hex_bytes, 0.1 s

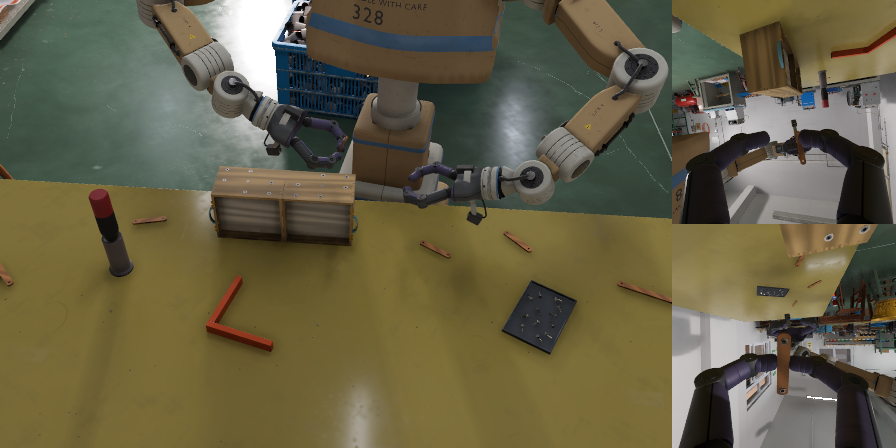R 25 769 970, 89 35 -28, 33 -7 94, 8, tips 0 -13 130, 0 11 130. L 143 828 955, -91 28 30, -33 -9 -94, 29, tips 0 23 130, 0 -23 131. Base. Camera 1781, 1 70 71, 100 -1 0

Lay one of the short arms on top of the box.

84A8057C580A87D820FFF8008008008008008008A67BF81084390B83BC44800800800800800800800800800
